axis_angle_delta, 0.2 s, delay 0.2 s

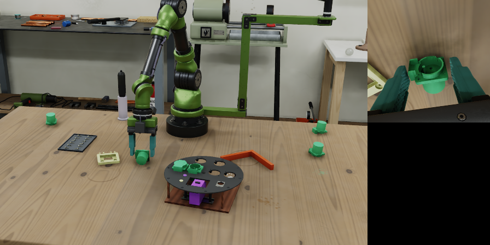R 308 -112 794, 15 1 -99, -2 100 0, 59. Camera 1726 242 1466, -92 -14 -36, -15 99 1

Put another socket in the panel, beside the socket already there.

position: 0.0 -0.1 -0.7; rotation: -0.26 -0.24 -0.94 0.1; gripper: 1.9
